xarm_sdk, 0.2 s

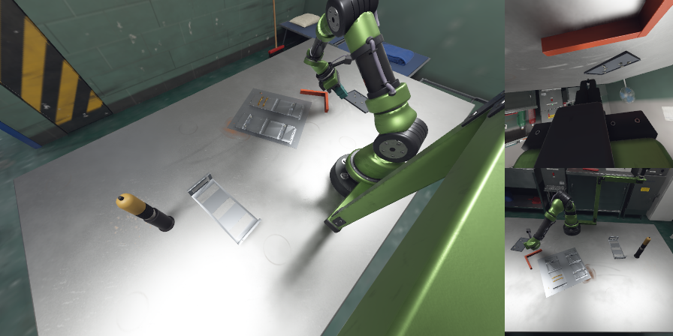R 265 -284 71, -60 -50 -63, 63 -78 2, 5. Camera 31 455 531, 39 -35 -85, -66 -75 0
arm.set_servo_cartesian([265.2, -284.3, 71.4, 178.0, 50.9, 37.3])
arm.set_gripper_position(41)

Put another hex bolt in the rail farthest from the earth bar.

arm.set_servo_cartesian([278.3, -232.6, 74.7, 178.4, 43.3, 22.1])
arm.set_gripper_position(0)
